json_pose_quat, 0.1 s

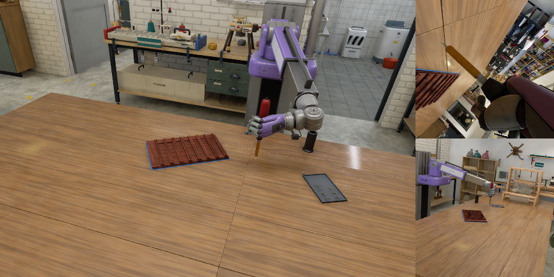R 705 -46 182, -39 -92 -9, 91 -37 -19, 0, tips 36 64 103, 20 32 73, 5 29 74, -8 26 68, -20 28 66. Base. Camera 1623 38 663, -83 -20 -52, -27 96 5
{"arm": {"position": [0.705, -0.046, 0.182], "rotation": [0.315, 0.575, 0.465, -0.595], "gripper": 0.000, "thumb": [0.036, 0.064, 0.103], "index": [0.020, 0.032, 0.073], "middle": [0.005, 0.029, 0.074], "ring": [-0.008, 0.026, 0.068], "little": [-0.020, 0.028, 0.066]}, "base": [0.000, 0.000, 0.000]}

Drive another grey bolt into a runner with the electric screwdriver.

{"arm": {"position": [0.702, -0.099, 0.184], "rotation": [0.293, 0.591, 0.445, -0.605], "thumb": [0.033, 0.066, 0.101], "index": [0.020, 0.031, 0.069], "ring": [-0.009, 0.026, 0.066], "little": [-0.018, 0.029, 0.052]}}
